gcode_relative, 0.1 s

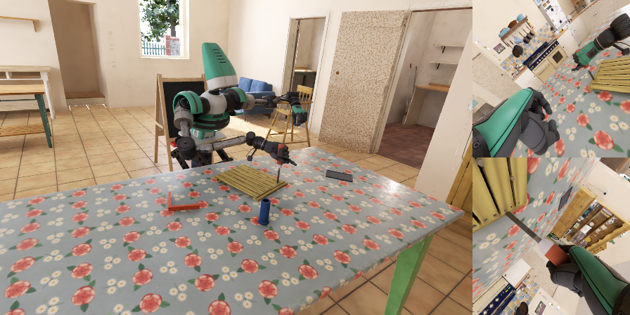R 709 -96 932, 93 -34 -13, 31 93 -22, 0, tips 33 78 95, 29 110 121, 6 34 70, -9 30 66, -21 28 65. L 551 240 1008, 22 -14 -97, -79 55 -26, 3, tips 18 -34 107, 18 -60 108, 6 -43 74, -10 -40 66, -21 -39 59. Base. Camera 1310 -1151 1424, -61 69 -38, 73 68 6

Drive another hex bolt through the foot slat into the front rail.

T1 G91 G1 X-0.5 Y-0.6 Z-1.4
T2 G91 G1 X0.0 Y0.0 Z0.0 A0.0 B0.0 C0.0 S2.7
